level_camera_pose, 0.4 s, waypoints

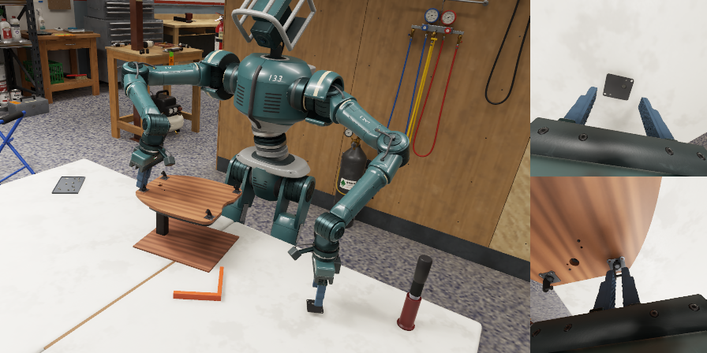R -329 596 1188, -24 97 10, -36 0 -93, 11. L 217 746 915, 0 100 0, 3 0 100, 66. Base. Camera 808, 4 41 91, 100 -10 0
R418649547476597510464500407011 L554687479500600500503500600066 B500500500

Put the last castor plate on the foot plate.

R418651547477597509464500407000
